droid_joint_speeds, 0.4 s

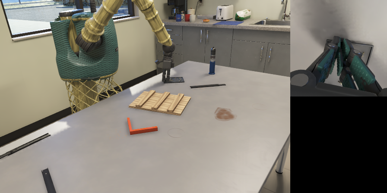R joints 136 19 19 119 -47 -37 43, 609 -179 783, -11 -1 -99, -5 100 0, 6. Torso joints 526. Base. Camera 831 -1718 1374, -22 88 -42, 98 21 -6

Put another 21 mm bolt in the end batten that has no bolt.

[0.06, 0.10, 0.07, -0.06, 0.13, -0.30, -0.20, 0.95, 0.000, 0.000, 0.000, 0.000]
